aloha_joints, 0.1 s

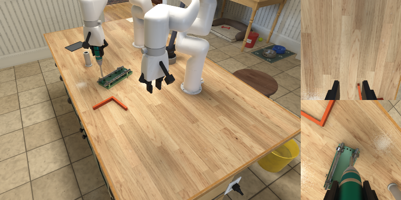R joints 21 24 23 88 -9 71 1, 506 38 226, -2 -1 -100, 69 -72 -1, 37. L joints -32 -15 7 125 2 69 67, 423 501 269, 0 0 -100, 100 7 0, 34. Camera 769 1074 771, -38 -65 -66, -87 50 0
[-0.567, -0.260, 0.115, 2.190, 0.033, 1.207, 1.174, 0.39, 0.358, 0.411, 0.410, 1.537, -0.159, 1.244, 0.025, 0.41]

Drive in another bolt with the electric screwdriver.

[-0.567, -0.260, 0.115, 2.190, 0.032, 1.207, 1.174, 0.39, 0.357, 0.397, 0.384, 1.548, -0.142, 1.241, 0.144, 0.00]
